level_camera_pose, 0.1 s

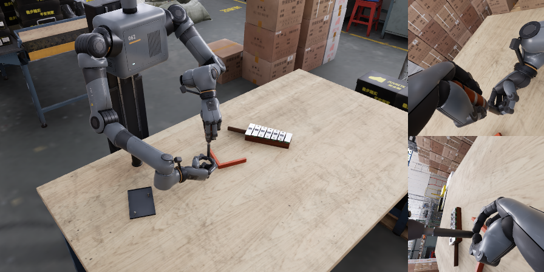R 13 898 1074, 39 -8 92, 83 47 -30, 0, tips 18 40 107, 25 54 108, 6 44 66, -13 42 58. L 12 774 1067, -1 100 4, -28 -4 96, 21, tips 17 -27 124, 25 -64 124, 6 -65 124, -14 -43 56. Base. Camera 991, 0 59 81, 100 1 0
R503725519539492592583547470000t500500500i500500500m500500500r500500500 L503693517499600504472496596021t500500500i500500500m500500500r500500500 B500500500

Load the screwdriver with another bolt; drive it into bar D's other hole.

Rt501502499i500497498 L503693517499600504483496598006t504468487i500514495m499516493
